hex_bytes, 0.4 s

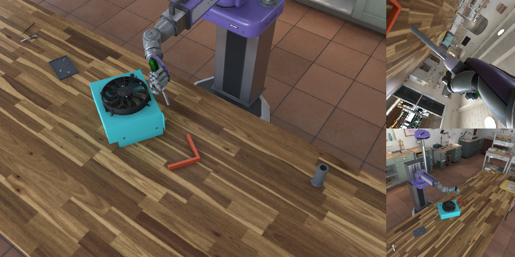R -150 1031 1019, -47 17 -87, 87 -5 -48, 0, tips 35 65 102, 18 32 75, 5 29 74, -8 26 69, -18 29 64. Base. Camera 1344, 0 77 63, 100 0 0

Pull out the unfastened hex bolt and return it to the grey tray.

882C7079081C7AC7EBFFF7F4807805800800800800800800800800800800800800800800800
